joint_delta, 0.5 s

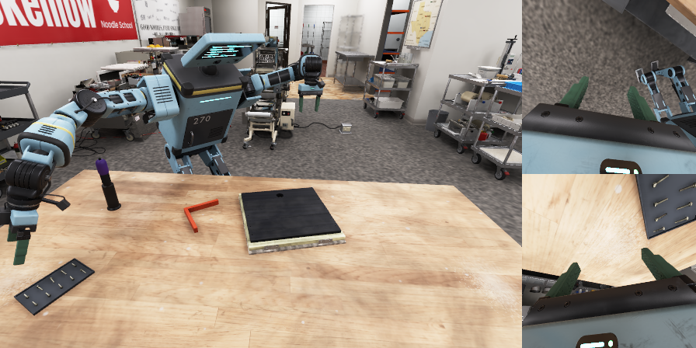R joints -35 118 17 42 -64 53 -121, 464 -823 79, 4 -42 -91, 100 9 0, 110. L joints 156 69 -106 112 -72 101 12, 441 372 256, 0 0 -100, -50 -86 0, 71. Torso joints 350. Base. Camera 1293 -678 594, -67 58 -47, 65 76 1

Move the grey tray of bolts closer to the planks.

R496502502497502501499500 L499499500498499499499500 B429425623
